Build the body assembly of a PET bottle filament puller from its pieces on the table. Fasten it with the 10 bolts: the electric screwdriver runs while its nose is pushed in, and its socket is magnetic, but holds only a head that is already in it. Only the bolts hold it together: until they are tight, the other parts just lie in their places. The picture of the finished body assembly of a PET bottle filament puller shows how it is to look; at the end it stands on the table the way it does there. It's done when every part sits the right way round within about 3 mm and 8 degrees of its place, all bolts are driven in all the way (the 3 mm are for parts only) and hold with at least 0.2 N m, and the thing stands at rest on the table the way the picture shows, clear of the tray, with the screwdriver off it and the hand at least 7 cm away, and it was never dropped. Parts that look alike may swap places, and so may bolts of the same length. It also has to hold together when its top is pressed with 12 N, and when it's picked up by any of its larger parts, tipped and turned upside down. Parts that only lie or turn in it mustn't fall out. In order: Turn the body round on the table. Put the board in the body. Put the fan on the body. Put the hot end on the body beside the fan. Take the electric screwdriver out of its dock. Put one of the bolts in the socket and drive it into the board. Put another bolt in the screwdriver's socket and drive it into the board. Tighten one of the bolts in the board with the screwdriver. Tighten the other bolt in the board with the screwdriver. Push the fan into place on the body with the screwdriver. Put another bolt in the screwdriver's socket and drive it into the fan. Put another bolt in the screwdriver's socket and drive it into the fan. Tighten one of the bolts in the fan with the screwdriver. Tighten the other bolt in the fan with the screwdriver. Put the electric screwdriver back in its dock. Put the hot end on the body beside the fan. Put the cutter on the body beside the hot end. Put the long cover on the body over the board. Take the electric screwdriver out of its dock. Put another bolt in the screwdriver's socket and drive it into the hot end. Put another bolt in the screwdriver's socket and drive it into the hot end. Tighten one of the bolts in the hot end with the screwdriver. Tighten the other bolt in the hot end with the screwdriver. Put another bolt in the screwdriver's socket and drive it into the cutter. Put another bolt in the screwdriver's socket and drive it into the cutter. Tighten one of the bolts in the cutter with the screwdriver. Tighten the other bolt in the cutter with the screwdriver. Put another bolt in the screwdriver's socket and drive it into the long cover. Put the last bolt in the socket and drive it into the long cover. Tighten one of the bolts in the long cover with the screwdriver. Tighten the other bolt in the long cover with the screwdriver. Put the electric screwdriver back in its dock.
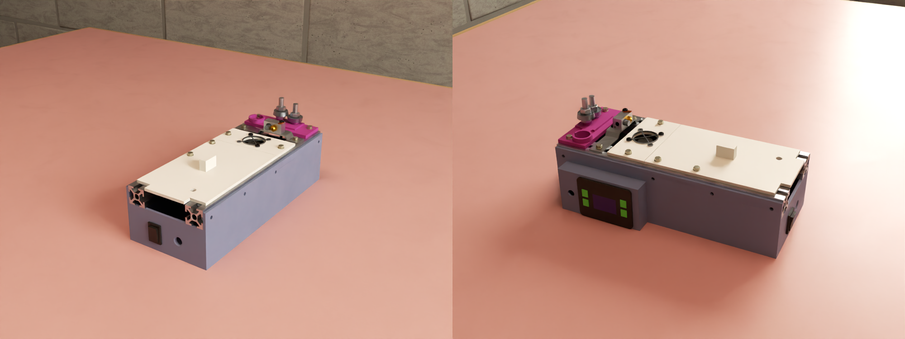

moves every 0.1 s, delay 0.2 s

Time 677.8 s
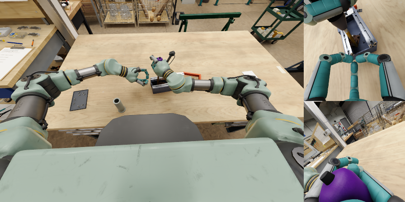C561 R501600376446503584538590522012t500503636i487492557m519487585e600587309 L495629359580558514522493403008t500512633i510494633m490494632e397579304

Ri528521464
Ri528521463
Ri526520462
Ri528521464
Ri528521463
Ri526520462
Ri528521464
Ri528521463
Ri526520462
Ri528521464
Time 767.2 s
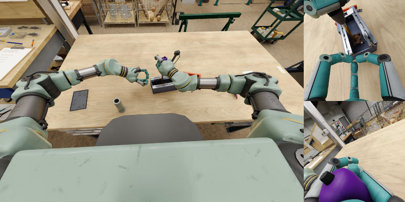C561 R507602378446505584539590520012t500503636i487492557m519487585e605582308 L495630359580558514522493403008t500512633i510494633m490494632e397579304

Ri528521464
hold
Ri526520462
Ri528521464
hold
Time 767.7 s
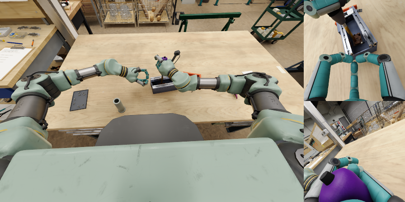C561 R507602378446505584539590520012t500503636i487492557m519487585e605582308 L495630359580558514522493403008t500512633i510494633m490494632e397579304

Ri526520462
Ri528521464
hold
Ri526521462
Ri528521464
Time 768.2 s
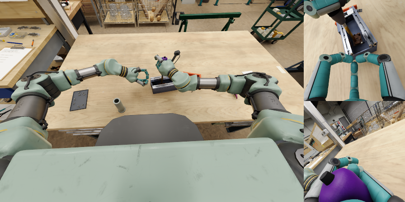C561 R507602378446505584539590520012t500503636i487492557m519487585e605582308 L495630359580558514522493403008t500512633i510494633m490494632e397579304

Rt500503498
Ri526521462
Ri528521464
hold
Ri526520462
Ri528521464
hold
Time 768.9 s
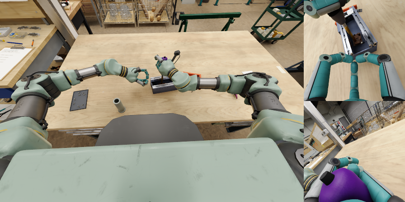C561 R507602378446505584539590520012t500503635i487492557m519487585e605582308 L495630359580558514522493403008t500512633i510494633m490494632e397579304

Ri526520462
Ri528521464
hold
Ri526521462
Ri528521464
hold
Ri526520462
Ri528521464
hold
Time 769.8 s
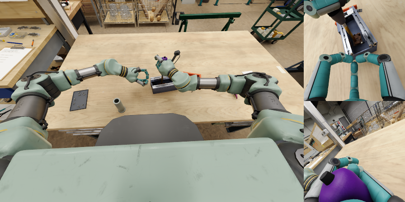C561 R507602378446505584539590520012t500503635i487492557m519487585e605582308 L495630359580558514522493403008t500512633i510494633m490494632e397579304

Ri526520462
Ri528521464
hold
Ri526521462
Ri528521464
hold
Ri526521462
Ri528521464
hold
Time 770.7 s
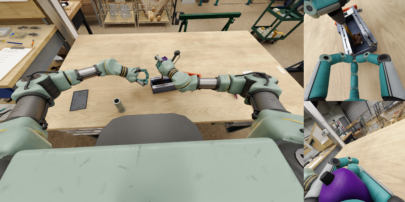C561 R507602378446505584539590520012t500503635i487492557m519487585e605582308 L495630359580558514522493403008t500512633i510494633m490494632e397579304

Ri526520462
Ri528521464
hold
Ri526520462
Ri528521464
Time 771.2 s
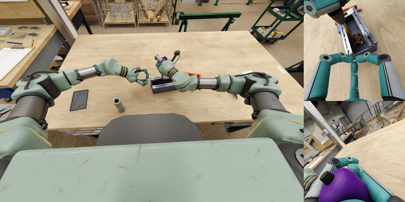C561 R507602378446505584539590520012t500503635i487492557m519487585e605582308 L495630359580558514522493403008t500512633i510494633m490494632e397579304

hold
Ri526520462
Ri528521464
hold
Ri526521462
Ri528521464
hold
Ri526521462
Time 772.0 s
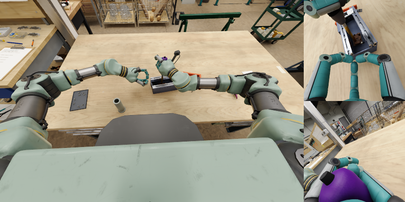C561 R507602378446505584539590520012t500503635i487492557m519487585e605582308 L495630359580558514522493403008t500512633i510494633m490494632e397579304

Ri528521464
hold
Ri526520462
Ri528521464
hold
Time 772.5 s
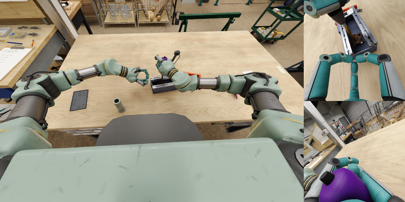C561 R507602378446505584539590520012t500503635i487492557m519487585e605582308 L495630359580558514522493403008t500512633i510494633m490494632e397579304

Ri526520462
Ri528521464
hold
Ri526520462
Ri528521464
R500497498
R501493498500500499500i526521462
R501489498501500499500i528521464
R500487497
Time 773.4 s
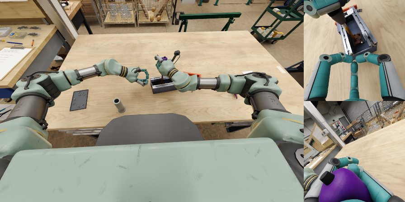C561 R507602378446505584539590520012t500503635i487492557m519487585e605582308 L495630359580558514522493403008t500512633i510494633m490494632e397579304

R498489494i526521462
R496493492i528521464
R495496490
R494498489i526520462
R494498489i528521464
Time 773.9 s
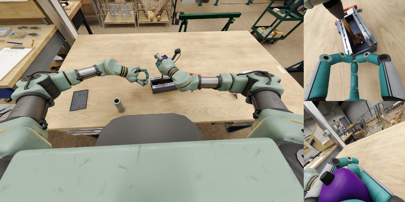C561 R507598376446504584539590521012t500503635i487492557m519487585e605580308 L495630359580558514522493403008t500512633i510494633m490494632e397579304

R493498488
R493499489i526520462
R494502491i528521464
R496503494
Ri526521462
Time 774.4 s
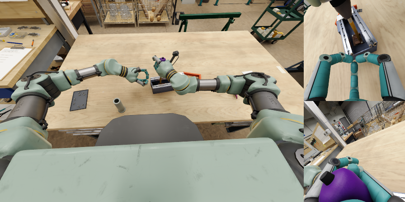C561 R504598371446504584539590521012t500503635i487492557m519487585e604582308 L495630359580558514522493403008t500512633i510494633m490494632e397579304

Ri528521464
hold
Ri526521462
Ri528521464
hold
Ri526520462
Ri528521464
hold
Ri526520462
Ri528521464
hold
Ri526521462
Ri528521464
hold
Ri526521462
Ri528521464
hold
Ri526520462
Ri528521464
hold
Ri526520462
Ri528521464
hold
Ri526521462
Ri528521464
hold
Ri526521462
Ri528521464
hold
Ri526520462
Ri528521464
hold
Ri526520462
Ri528521464
hold
Ri526520462
Ri528521464
hold
R500499498i526521462
R499500498499498500500i528521464
R498501498499496500500
R497500498500494500500i526521462
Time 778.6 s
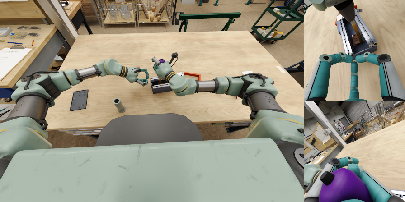C561 R503599370446504584539590521012t500503635i487492557m519487585e603584308 L495630359580558514522493403008t500512633i510494633m490494632e397579304

R497499498500494499500i528521464
R498499498500494499500
R498500498499495499500i526520462
Ri528521464
R499500498
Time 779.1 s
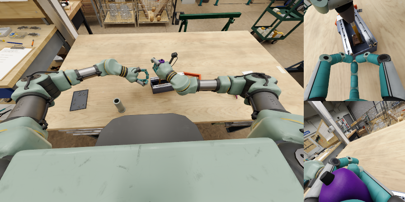C561 R502600370439504579537590524012t500503635i487492557m519487585e604582308 L495630359580558514522493403008t500512633i510494633m490494632e397579304

Ri526520462
R500500498i528521464
hold
Ri526521462
Ri528521464
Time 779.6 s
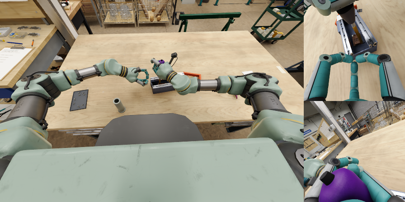C561 R501601370437504578537590524012t500503635i487492557m519487585e605582308 L495630359580558514522493403008t500512633i510494633m490494632e397579304

R500499499500500500500
Ri526520462
Ri528521464
hold
Ri526520462
Ri528521464
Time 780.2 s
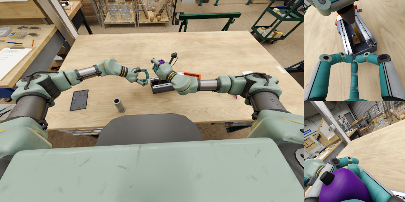C561 R501601370437504578537590524012t500503635i487492557m519487585e605582308 L495630359580558514522493403008t500512633i510494633m490494632e397579304

hold
Ri526520462
Ri528521464
hold
Ri526520462
Ri528521464
hold
Ri526520462
Ri528521464
hold
Ri526520462
Ri528521464
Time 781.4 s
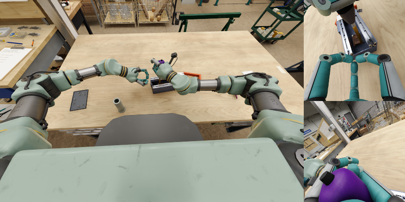C561 R501601370437505578537590524012t500503635i487492557m519487585e605582308 L495630359580558514522493403008t500512633i510494633m490494632e397579304

hold
Ri526520462
Ri528521464
hold
Ri526520462
Ri528521464
hold
Ri526520462
Ri528521464
hold
Ri526520462
Ri528521464
hold
Ri526520462
Ri528521464
hold
Ri526520462
Ri528521464
hold
Ri526520462
Ri528521464
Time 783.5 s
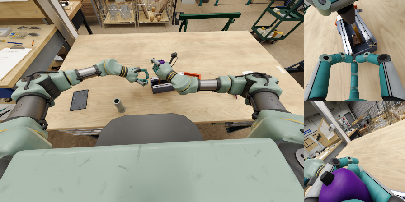C561 R501601370437505578537590524012t500503635i487492557m519487585e605582308 L495630359580558514522493403008t500512633i510494633m490494632e397579304

hold
Ri526520462
Ri528521464
hold
Ri526520462
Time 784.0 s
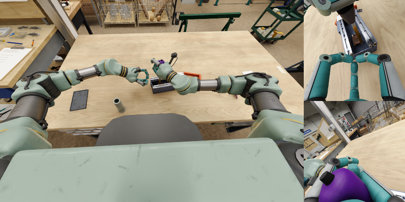C561 R501601370437505578537590524012t500503635i487492557m519487585e605582308 L495630359580558514522493403008t500512633i510494633m490494632e397579304

Ri528521464
hold
Ri527520462
Ri528521464
hold
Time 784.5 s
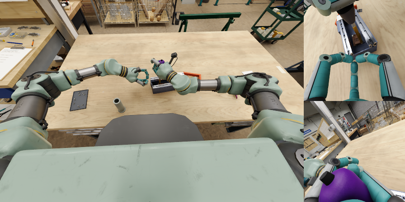C561 R501601370437505578537590524012t500503635i487492557m519487585e605582308 L495630359580558514522493403008t500512633i510494633m490494632e397579304

Ri527520462
Ri528521464
hold
Ri527520462
Ri528521464
hold
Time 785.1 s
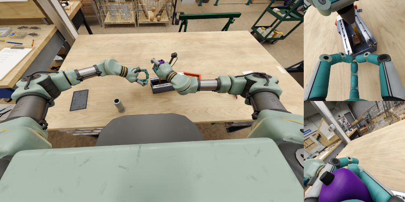C561 R501601370437505578537590524012t500503635i487492557m519487585e605582308 L495630359580558514522493403008t500512633i510494633m490494632e397579304

Ri527520462
Ri528521464
hold
Ri527520462
Ri528521464
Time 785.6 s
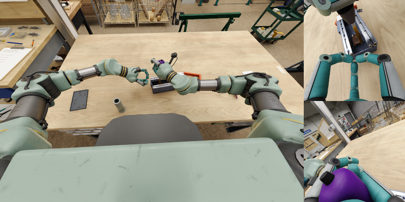C561 R501601370437505578537590524012t500503635i487492557m519487585e605582308 L495630359580558514522493403008t500512633i510494633m490494632e397579304

R500498498
R500497498i527520462
Ri528521464
R499497500
R498497500i527520462
Ri528521464
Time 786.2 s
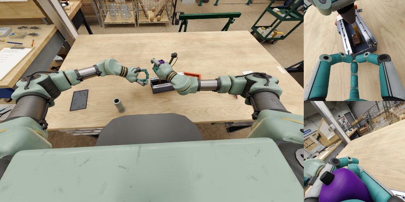C561 R501601369437505578537590524012t500503635i487492557m519487585e605582308 L495630359580558514522493403008t500512633i510494633m490494632e397579304

hold
R499498499i527520462
R500499499i528521464
hold
Ri527520462
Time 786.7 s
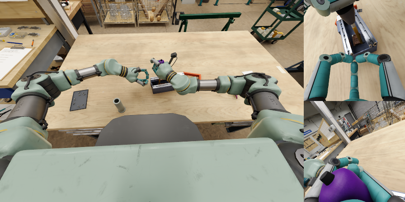C561 R501601370437504578536590525012t500503635i487492557m519487585e604582308 L495630359580558514522493403008t500512633i510494633m490494632e397579304

R500500499i528521464
hold
Ri526520462
Ri528521464
hold
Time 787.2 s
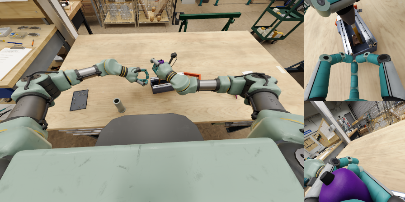C561 R501601370437504578537590524012t500503635i487492557m519487585e604582308 L495630359580558514522493403008t500512633i510494633m490494632e397579304

Ri526520462
Ri528521464
hold
Ri526520462
Ri528521464
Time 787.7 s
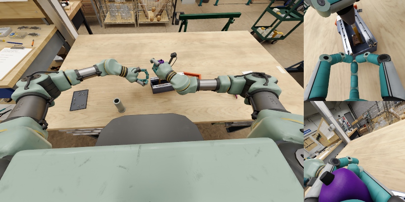C561 R501601370437505578537590524012t500503635i487492557m519487585e604582308 L495630359580558514522493403008t500512633i510494633m490494632e397579304

hold
Ri526520462
Ri528521464
hold
Ri526520462
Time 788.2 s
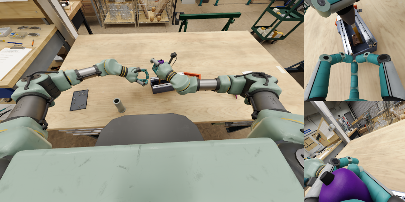C561 R501601370437505578537590524012t500503635i487492557m519487585e604582308 L495630359580558514522493403008t500512633i510494633m490494632e397579304

Ri528521464
hold
Ri526520462
Ri528521464
hold
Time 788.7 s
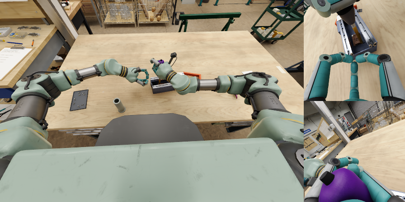C561 R501601370437505578537590524012t500503635i487492557m519487585e604582308 L495630359580558514522493403008t500512633i510494633m490494632e397579304

Ri526520462
Ri528521464
hold
Ri526520462
Ri528521464
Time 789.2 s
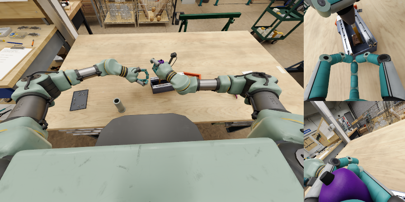C561 R501601370437505578537590524012t500503635i487492557m519487585e604582308 L495630359580558514522493403008t500512633i510494633m490494632e397579304

hold
Ri526520462
Ri528521464
hold
Ri526520462
Ri528521464
hold
Ri526520462
Ri528521464
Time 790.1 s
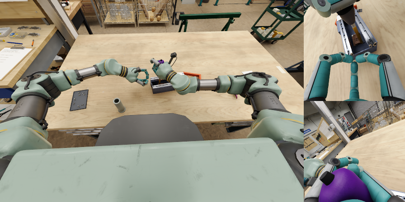C561 R501601370437505578537590524012t500503635i487492557m519487585e604582308 L495630359580558514522493403008t500512633i510494633m490494632e397579304

hold
Ri526520462
Ri528521464
hold
Ri526520462
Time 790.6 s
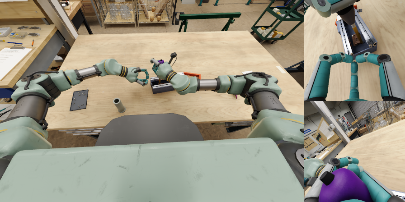C561 R501601370437505578537590524012t500503635i487492557m519487585e604582308 L495630359580558514522493403008t500512633i510494633m490494632e397579304

Ri528521464
hold
Ri526520462
Ri528521464
hold
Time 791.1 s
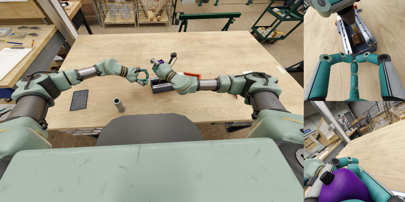C561 R501601370437505578537590524012t500503635i487492557m519487585e604582308 L495630359580558514522493403008t500512633i510494633m490494632e397579304

Ri526520462
Ri528521464
hold
Ri526520462
Rt500503498i528521464
hold
Ri526520462
Ri528521464
hold
Ri526520462
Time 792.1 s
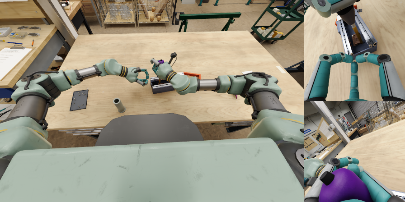C561 R501601370437505578537590524012t500504635i487492557m519487585e604582308 L495630359580558514522493403008t500512633i510494633m490494632e397579304

Rt500503499i528521464
hold
Ri526520462
Ri528521464
hold
Ri526520462
Ri528521464
hold
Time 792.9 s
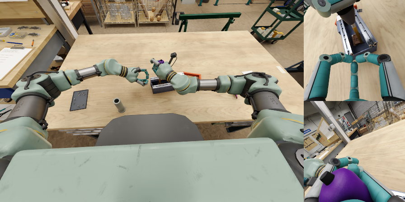C561 R501601370437505578537590524012t500503636i487492557m519487585e604582308 L495630359580558514522493403008t500512633i510494633m490494632e397579304

Ri526520462
Ri528521464
hold
R499498498500497501500i526520462
R497498497500494501500i528521464
R497498496500493501500e503495500
R496498496500492501500i526520462
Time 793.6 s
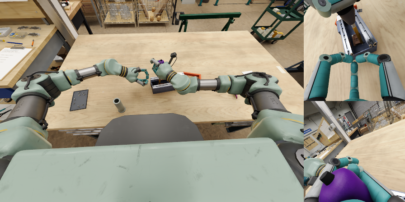C561 R501601370436505576537590525012t500503636i487492557m519487585e605582308 L495630359580558514522493403008t500512633i510494633m490494632e397579304

R496498495500492501500i528521464
R496498495500492500500
R496498495500492500500i526520462
R497498495500492500500i528521464
R498498496
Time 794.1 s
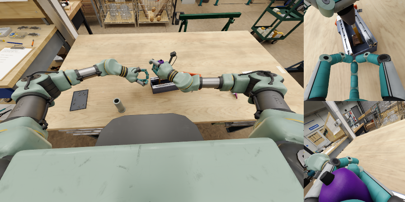C561 R499601368426505567533590530012t500503636i487492557m519487585e607579307 L495630359580558514522493403008t500512633i510494633m490494632e397579304

Ri526520462
Ri528521464
hold
Ri526520462
Ri528521464
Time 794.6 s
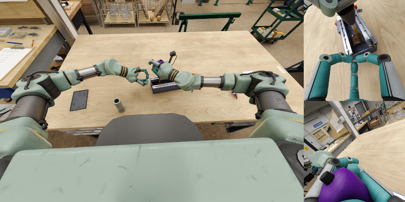C561 R498601367423505563531590531012t500503636i487492557m519487585e608579307 L495630359580558514522493403008t500512633i510494633m490494632e397579304

Rt500503499
Ri526520462
Ri528521464
Rt500503498
Ri526520462
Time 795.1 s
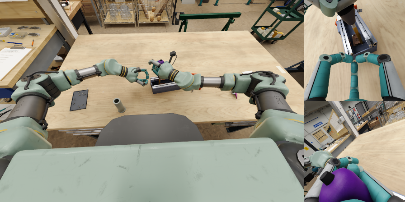C561 R498601367423505563531590531012t500503636i487492557m519487585e608579307 L495630359580558514522493403008t500512633i510494633m490494632e397579304

Ri528521464
hold
Rt500502499i526520462
Ri528521464
hold
Ri526520462
Ri528521464
hold
Ri526520462
